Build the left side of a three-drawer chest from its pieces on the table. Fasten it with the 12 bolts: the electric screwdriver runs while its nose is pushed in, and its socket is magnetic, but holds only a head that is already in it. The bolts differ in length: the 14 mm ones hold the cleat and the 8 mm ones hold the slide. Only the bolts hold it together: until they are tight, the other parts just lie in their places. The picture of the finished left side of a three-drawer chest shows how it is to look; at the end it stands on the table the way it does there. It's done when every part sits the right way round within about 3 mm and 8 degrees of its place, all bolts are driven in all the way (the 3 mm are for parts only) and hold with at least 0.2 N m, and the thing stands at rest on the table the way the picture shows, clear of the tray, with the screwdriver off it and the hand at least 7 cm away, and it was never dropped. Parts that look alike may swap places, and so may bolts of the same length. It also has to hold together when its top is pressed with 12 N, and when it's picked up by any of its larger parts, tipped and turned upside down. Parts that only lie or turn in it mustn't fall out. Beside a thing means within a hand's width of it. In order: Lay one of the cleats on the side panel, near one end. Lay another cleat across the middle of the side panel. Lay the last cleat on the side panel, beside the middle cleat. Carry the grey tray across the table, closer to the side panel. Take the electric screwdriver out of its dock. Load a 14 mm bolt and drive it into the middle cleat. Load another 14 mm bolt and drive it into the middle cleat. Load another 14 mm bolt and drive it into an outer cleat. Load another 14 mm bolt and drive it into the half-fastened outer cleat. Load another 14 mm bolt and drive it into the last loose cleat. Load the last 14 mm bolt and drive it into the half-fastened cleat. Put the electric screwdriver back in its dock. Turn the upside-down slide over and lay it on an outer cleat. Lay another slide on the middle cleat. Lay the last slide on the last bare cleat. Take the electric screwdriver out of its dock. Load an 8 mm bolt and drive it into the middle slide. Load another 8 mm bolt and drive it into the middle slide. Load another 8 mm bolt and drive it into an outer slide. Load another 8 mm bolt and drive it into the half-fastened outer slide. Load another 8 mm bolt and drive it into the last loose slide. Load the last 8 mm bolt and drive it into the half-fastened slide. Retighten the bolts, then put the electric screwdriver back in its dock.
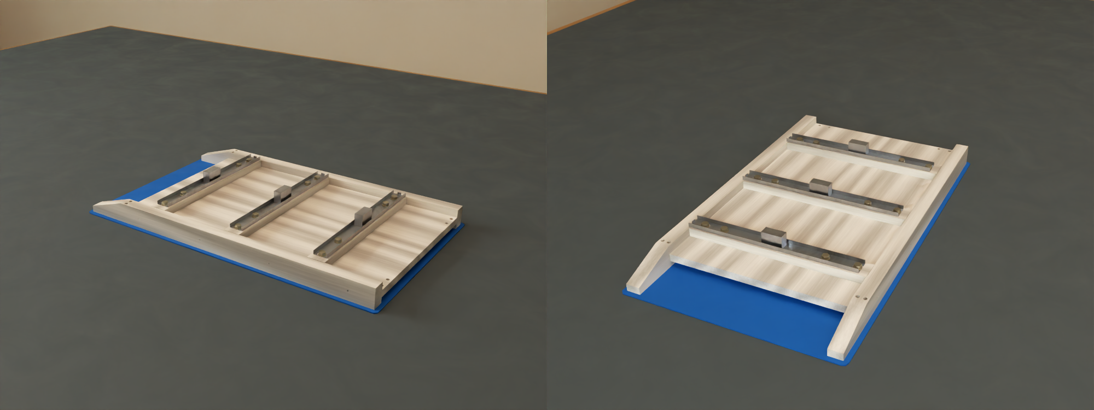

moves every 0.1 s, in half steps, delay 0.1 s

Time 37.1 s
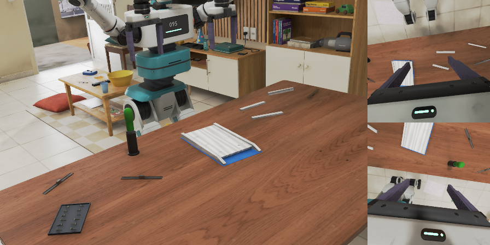C524 R458600648498600499426498432128e389535680 L539605702499600498576502565128e568549770

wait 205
R497500497500502500500
R491498495500504500500
R485496493500508497500
R478496489498514496500
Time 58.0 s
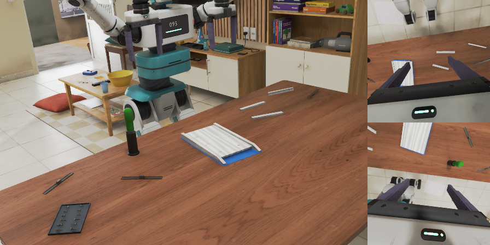C524 R457599647498600499425498434128e388536680 L539605702499600498576502565128e568549770

R470496486498516496500e474506512
R464496483500520497500
R460498485501524496500
R456500484501526493500e460522514
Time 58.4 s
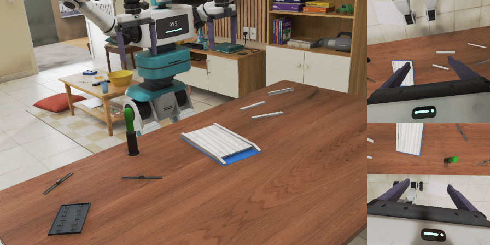C524 R451598644501600499418500443128e382538682 L539605702499600498576502565128e568549770

R452502483501528493500
R450506485504530493500
R452512489505530491500e456534513
R454518490505530491500
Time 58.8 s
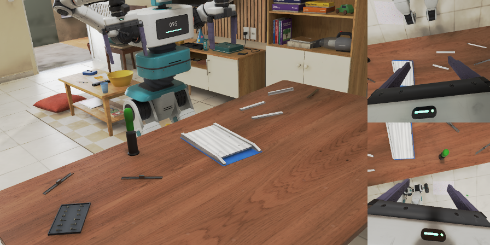C524 R439599641508600500407508465128e372544685 L539605702499600498576502565128e568549770

R457524493508530491500
R464530496510530490500
R472534500512530492500e469556500
R482536503515526491500e474562494
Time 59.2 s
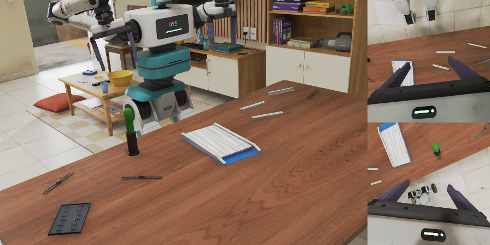C524 R430605639517598503402517489128e363554687 L539605702499600498576502565128e568549770

R491540505515524491500e479562491
R501542506515522491500e486562486
R512542507515518494500e495564481
R522540511517514496500e503562474
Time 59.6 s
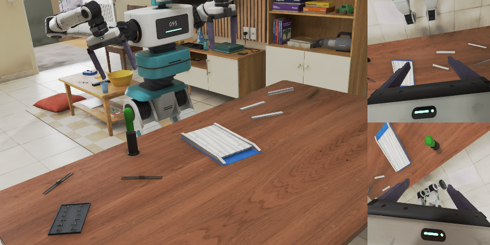C524 R429614640526596511404525509128e358568685 L539605702499600498576502565128e568548770

R529538511515512497500e510560469
R538532511513510500500e517550467
R542530512512508502500
R547524513509504505500
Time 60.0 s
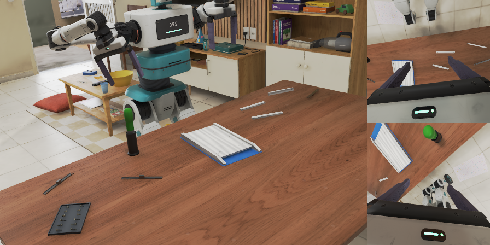C524 R436622643528594519405525520128e360581679 L539605702499600498576502566128e568549770

R548518514506504505500e535532461
R548514511502502507500e535516464
R545510511500502510500e539506465 Le500500500
R542506509498502512500
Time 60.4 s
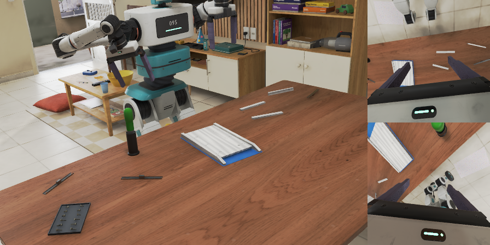C524 R446626645524595522405519523128e368588670 L539605702499600498576502565128e568548770

R545494509496504515500e547488461
R545490506492504516500e549474463 Le500498500
R533496504491502514500e540478473
R523494498491502514500e535482480
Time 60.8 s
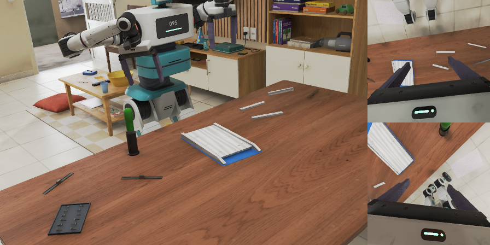C524 R454627647514597517404510525128e377586663 L539605702499600498576502566128e568548770

R520492498490504512500
R517492498488504511500e527476486
R513490497490504510500 Le497504500
R509490495490504510500e521474494
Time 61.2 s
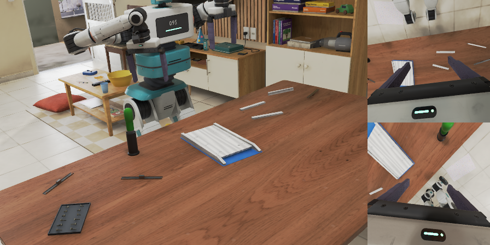C524 R458624646506599510404503527128e384582659 L539605702499600498576502565128e568548770

R507492495491504508500
R507488495491502505500e513474497
R503496497493502505500
R503496497496502505500
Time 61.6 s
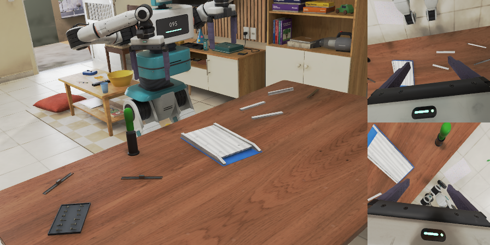C524 R460622645500600502404499529128e388577657 L539605702499600498576502565128e568549770

R501498498
hold
R500500500498500499500
hold
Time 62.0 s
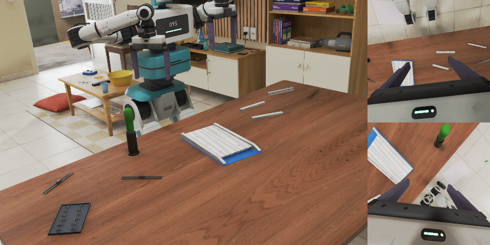C524 R460622645498600501405498530128e390576657 L539605702499600498576502565128e568548770

hold
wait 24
R500502500 L500502500
R500512500 L500514500e500516500
R500530500 L500530500e500532500
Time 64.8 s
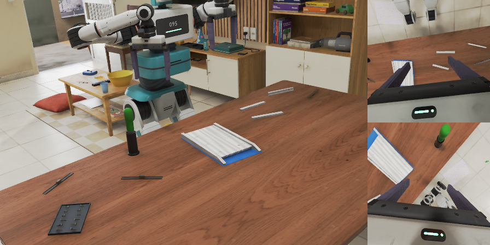C524 R460622645499600501405499530128e389576657 L539605702499600498576502565128e568549770

R500542500 L500540500e500542500
R500542500 L500542500e500544500
R500536500 L500536500e500538500
R500520500 L500522500
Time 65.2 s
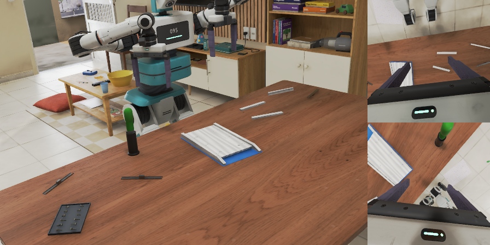C524 R460631645499600501405499530128e389584657 L539614702499600498576502565128e568557770

L500506500
hold
hold
hold
hold
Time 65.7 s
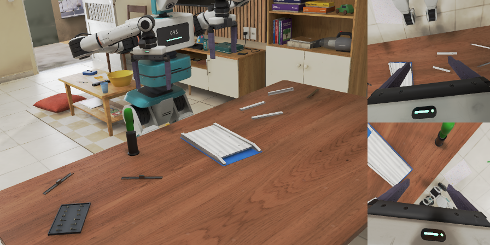C524 R460633645499600501405499530128e389587657 L539616702499600498576502565128e568559770

hold
R498500499 L498500499 B500500496
R488500498500502500500 L494500492500502500500 B500500486
R473500498500506500500 L484500484500506500500 B500500474
R462500499500508500500 L475500477500508500500 B500500463
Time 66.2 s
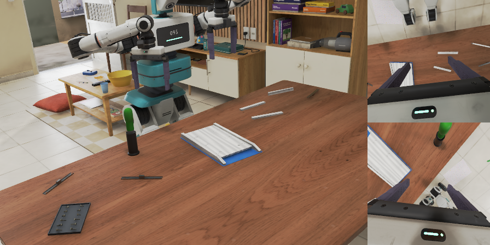C524 R457633645499600501405498532128e386587659 L537616700499600498577502564128e568559768

R457500501500510500500 L472500474500510500500 B501500453
R459500505500510500500 L472502477500510500500 B501500444
R462500508500508500500 L474500481500508500500 B500500437
R467500509500506500500 L476500485498506499500 B500500431
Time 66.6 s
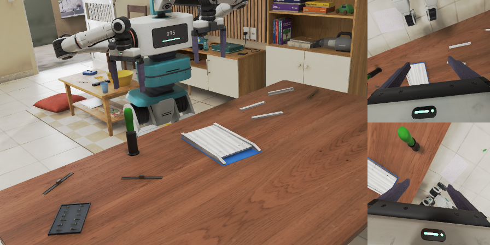C524 R430633648499600501414499551128e364589674 L520616685498600499589502546128e561560747

R472500508502506501500 L478500489498506499500 B501500426
R478500508502506501500 L484500492500506500500 B501500424
R486500507 L489500494 B501500423
R493500505500502500500 L493500499 B500500424
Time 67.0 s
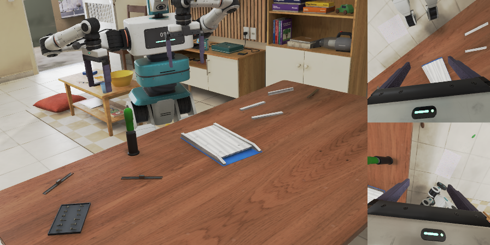C524 R396633660499600501431498573128e340591702 L493616671499600499598501521128e547560722

R500500500 L500500500 B500500427
R507500495500498500500 L507500501 B500500433
R512500492500496500500 L513500500499498502500 B501500439
R517500486502496501500 L517500501499496502500 B501500446
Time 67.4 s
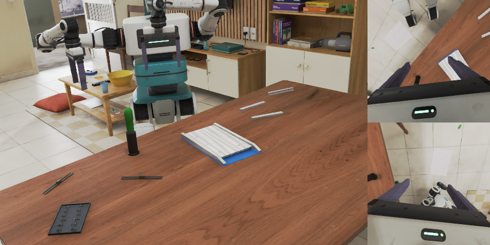C524 R372633677500600501449499586128e326591731 L469616666499600500600501498128e532560703

R521500481502494501500 L523500501500494500500 B501500455
R523500478500492500500 L528500500500492500500e524494509 B500500466
R527500473500492500500 L533500501500490500500 B500500477
R530500470500490500500e512484466 L537500502500490500500 B500500489
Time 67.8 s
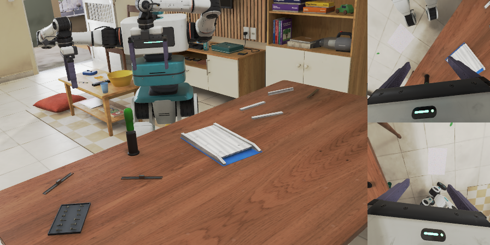C524 R362633685500600502458498591128e323590744 L458616665498600499599502488128e526560694

R531500469500490500500 L538500501500490500500 B505500497
R527500473500492500500 L533500501500492500500 B517500500
R518502481500494500500 L521502499 B532500500
R509502486 L509504495503498500500 B545500500
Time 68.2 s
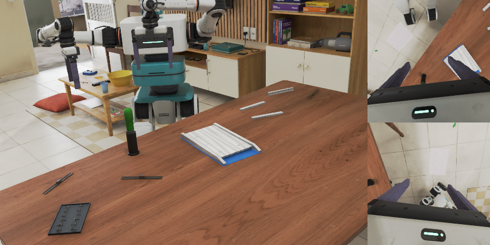C524 R367633678500600502454498589128e325587736 L463616663498600498600502493128e532559691

R504502493 L504502495 B553500500
B554500500
B549500500
L500500503 B539500500
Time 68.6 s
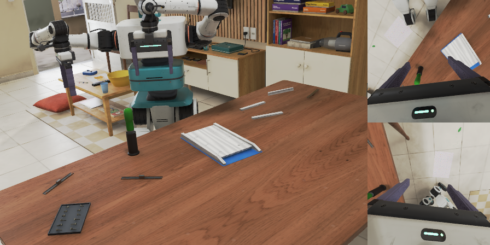C524 R367633654500600502452498588128e325587713 L463616640498600499600502494128e532560669

B524500500
B509500501
R503498503 L503496505 B501500507
R511498493499496502500 L512498505498496499500 B501500517
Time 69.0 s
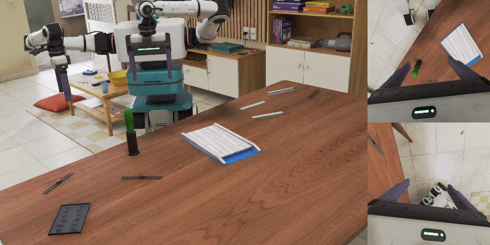C524 R366633642500600502452498588128e324587700 L463616628498600500600502494128e531560657

R522500479500492500500 L526500500500492500500 B505500529
R531500471500492500500 L536502501500490500500 B508500540
R536500472500492500500 L537500505500492500500 B510500550
R535500477500492500500 L535500508500492500500 B511501558
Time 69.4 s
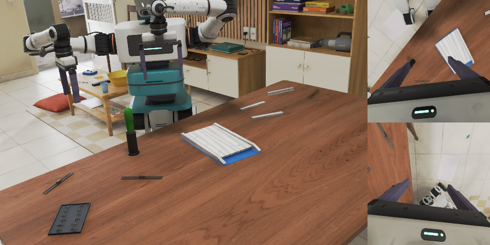C524 R379633630500600502441498581128e330586683 L477616629499600499600502507128e542560664

R531500481500492500500 L531500507500492500500 B513501565
R528500485499492502500 L526500509500492500500 B514501571
R525500489499494502500 L519500508500494500500 B514501575
R518500494498496499500 L515500507500496500500 B514501576
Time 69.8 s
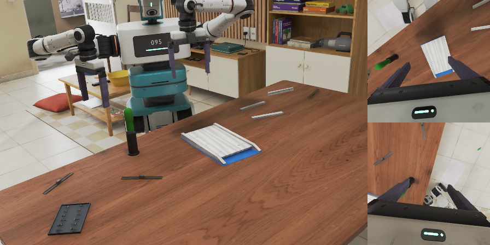C524 R410633609499600502423498563128e350584649 L505616632499600498594502533128e561561680

R510500498 L509498505 B515501576
R504500498500498500500 B514501574
R500500500500500500500 L498500499 B513501571
R492500504 L494500498e491496498 B512501565
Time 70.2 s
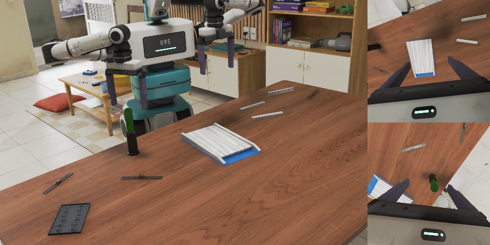C524 R445633595498600501409498541128e377584619 L530616642499600498583502555128e574561702

R483500502498504499500e482496509 L489500491500504500500 B511500558
R474500500500506500500 L484500484500506500500 B510500550
R470498499500506500500 L481500482500506500500 B508500541
R466500500500508500500 L483502480500508500500 B505500530
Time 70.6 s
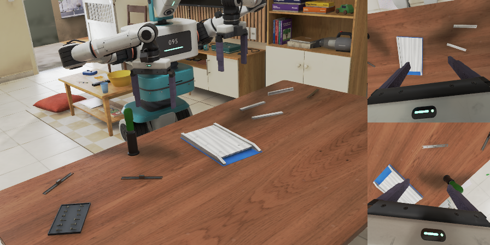C524 R468633590498600501404498527128e397584603 L545616650499600498573502568128e577560717

R462500499500508500500 L479500475500508500500 B503500518
R456500497500510500500 L476498472500510500500 B501500507
R459500497500510500500 L476498472501510498500
R467498499500508500500 L480500481500508500500
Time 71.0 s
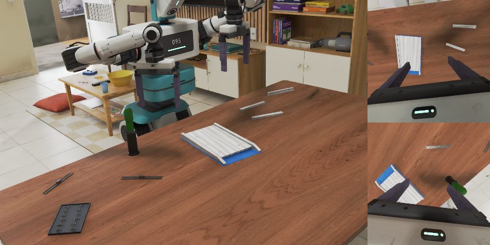C524 R469633589498600501404498527128e398585600 L546616648499600498573502568128e575560717

R480498499 L489500488
R493500499
R499502502500500500500 L498500499
hold
